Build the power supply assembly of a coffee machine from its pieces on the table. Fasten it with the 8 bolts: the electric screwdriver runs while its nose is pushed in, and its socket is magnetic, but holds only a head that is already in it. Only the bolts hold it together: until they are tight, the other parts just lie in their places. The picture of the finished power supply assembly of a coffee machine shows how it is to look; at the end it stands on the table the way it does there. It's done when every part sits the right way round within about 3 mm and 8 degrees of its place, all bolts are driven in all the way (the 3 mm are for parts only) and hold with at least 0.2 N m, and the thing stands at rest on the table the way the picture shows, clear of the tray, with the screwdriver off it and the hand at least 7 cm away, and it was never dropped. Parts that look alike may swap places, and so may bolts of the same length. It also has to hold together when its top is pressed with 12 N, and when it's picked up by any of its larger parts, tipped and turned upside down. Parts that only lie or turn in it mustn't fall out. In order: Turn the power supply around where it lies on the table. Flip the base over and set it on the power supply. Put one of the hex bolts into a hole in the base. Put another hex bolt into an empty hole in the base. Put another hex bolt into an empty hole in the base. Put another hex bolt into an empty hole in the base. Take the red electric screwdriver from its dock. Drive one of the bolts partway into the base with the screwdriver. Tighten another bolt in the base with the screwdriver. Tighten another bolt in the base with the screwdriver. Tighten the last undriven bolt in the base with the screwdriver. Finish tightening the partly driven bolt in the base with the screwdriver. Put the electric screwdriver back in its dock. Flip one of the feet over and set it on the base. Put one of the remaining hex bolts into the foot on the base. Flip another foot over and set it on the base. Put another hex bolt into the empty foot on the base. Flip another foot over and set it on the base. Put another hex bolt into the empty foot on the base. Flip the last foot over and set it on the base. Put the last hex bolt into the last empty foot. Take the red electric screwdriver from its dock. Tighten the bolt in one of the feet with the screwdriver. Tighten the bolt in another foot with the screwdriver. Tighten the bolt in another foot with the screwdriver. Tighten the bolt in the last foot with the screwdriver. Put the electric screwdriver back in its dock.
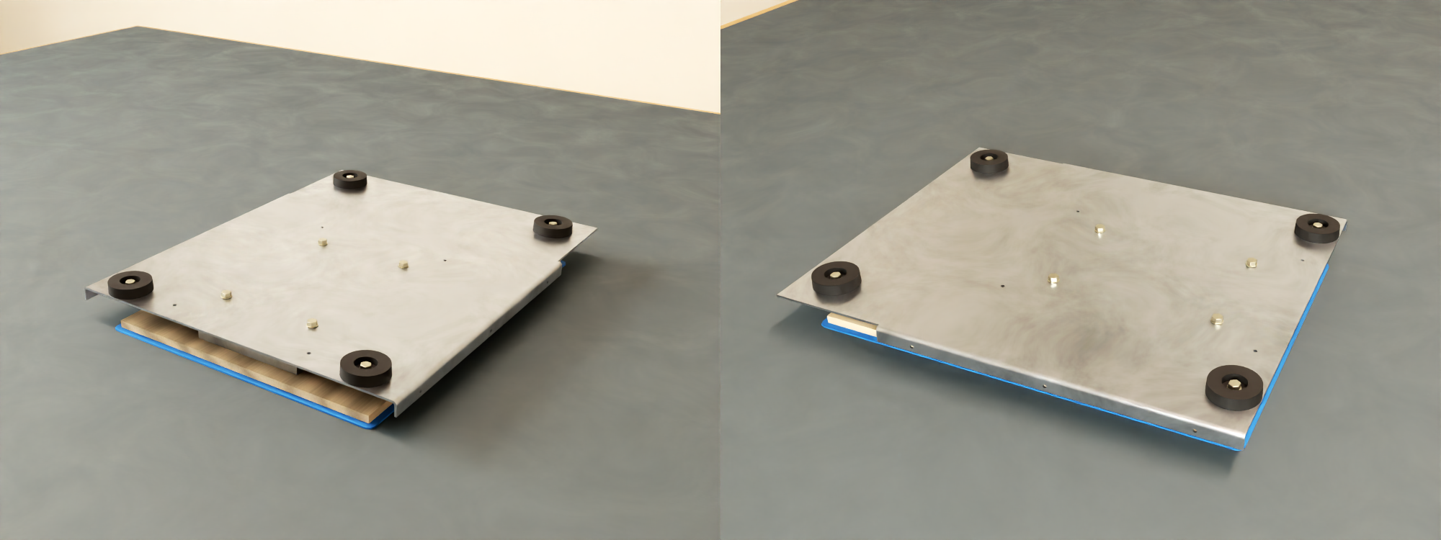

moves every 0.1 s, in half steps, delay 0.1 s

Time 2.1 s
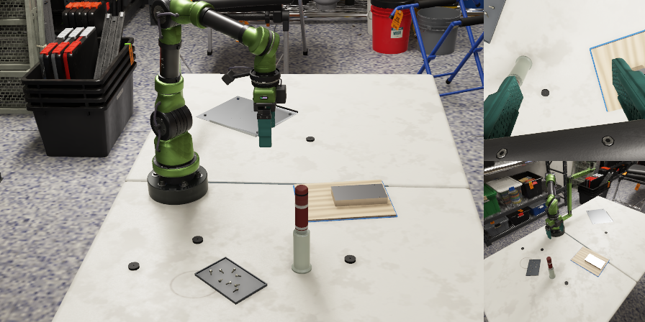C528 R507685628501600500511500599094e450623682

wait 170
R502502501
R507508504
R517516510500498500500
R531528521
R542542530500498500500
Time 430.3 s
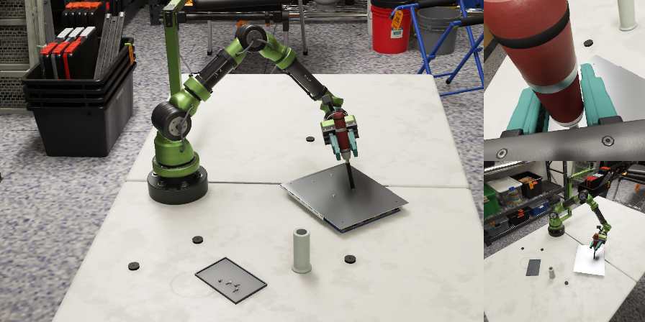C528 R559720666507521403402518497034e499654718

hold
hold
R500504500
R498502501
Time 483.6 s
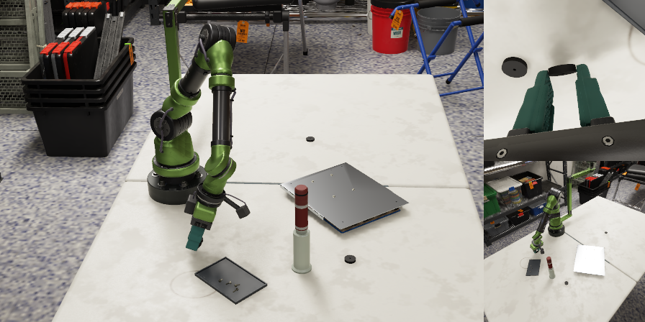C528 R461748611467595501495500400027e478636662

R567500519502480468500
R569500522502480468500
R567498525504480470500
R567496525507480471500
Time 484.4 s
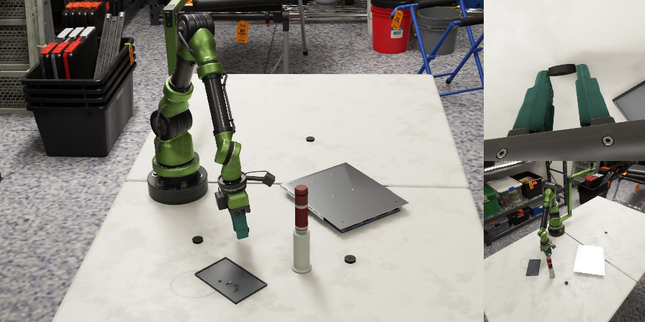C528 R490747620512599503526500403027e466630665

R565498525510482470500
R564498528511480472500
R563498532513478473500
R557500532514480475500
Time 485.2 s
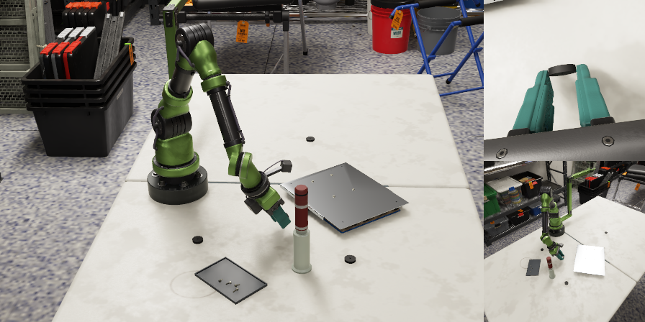C528 R515748631543586526551500414027e466634655

R501520502
R500512500
R500508500
R500504500500498500514
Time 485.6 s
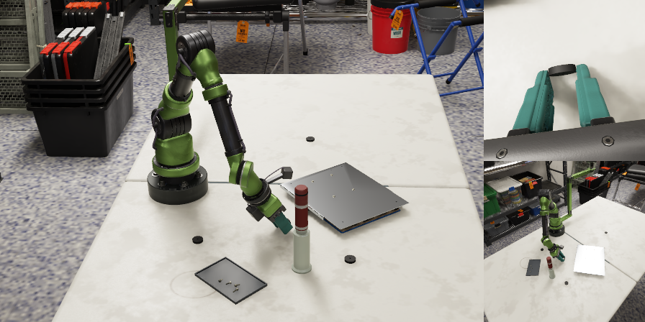C528 R516752632544586527551500414027e467637650

R500502500500498500511
hold
hold
R503502495
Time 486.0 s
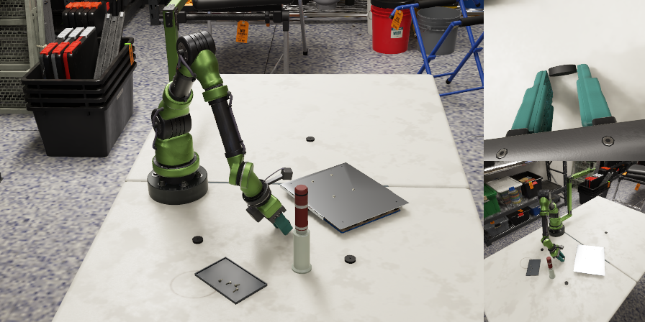C528 R515753633544586527552501414035e467637650

hold
hold
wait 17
R501502502497500503500
R501502502496500507500
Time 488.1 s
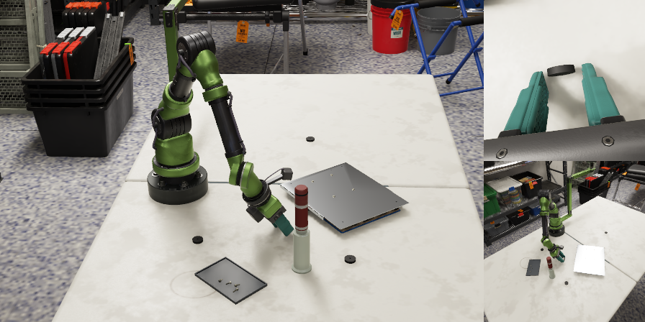C528 R516753632544586527552500414037e467637650

R503502503493500512500
R505504503488500518500
R503504503484500525500
R504502505483500528500
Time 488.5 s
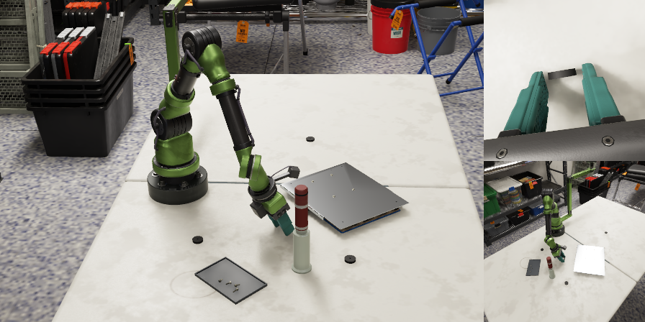C528 R516753633530593519552500414038e472635657

R503502503483500528500
R502500501483500528500
R504500501481500528500
R504500501481500528500
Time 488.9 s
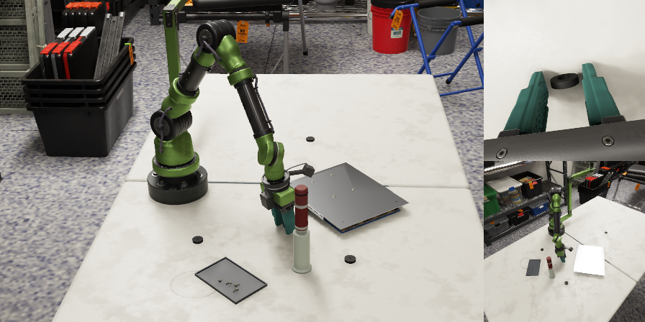C528 R517753633512599508552500414038e478635665

R504500501483500528500
R505500503483500530500
R505500503481500530500
R504500501481500528500
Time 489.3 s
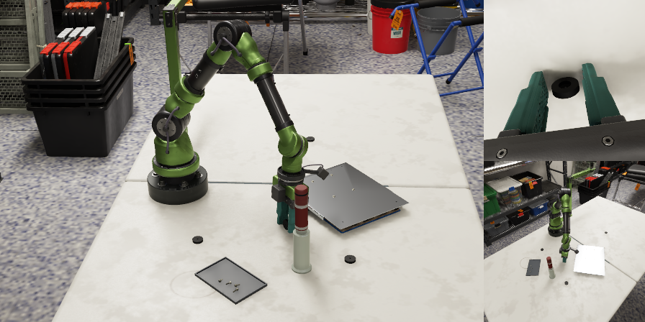C528 R518754634490599494552500415038e488638675

R502498501483500528500
R503498503483500528500
R505498503486500523500
R504498501488500518500
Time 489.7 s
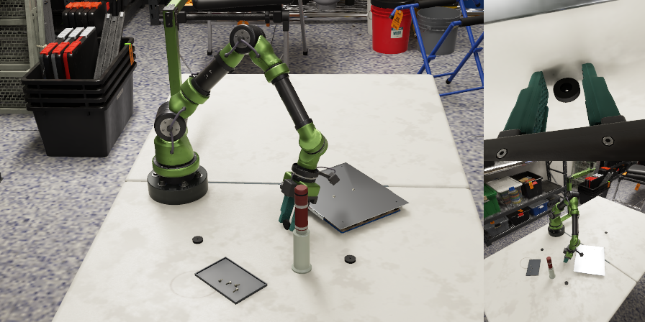C528 R519753635470593482552500415038e497644685

R502498501493500512500
R502500501496500507500
R501500502
hold
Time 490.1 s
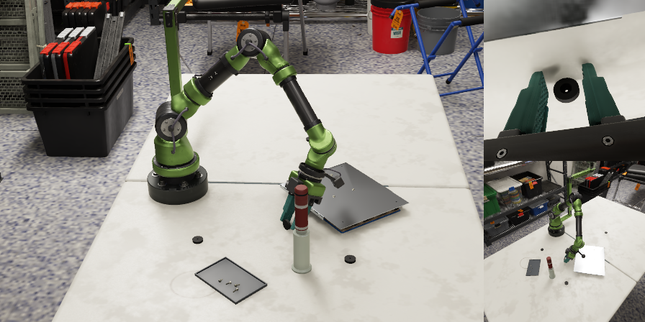C528 R520753635462590477552500414038e501648688

R500500500500500500500
R500500500500500500496
hold
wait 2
R500500500500500500496
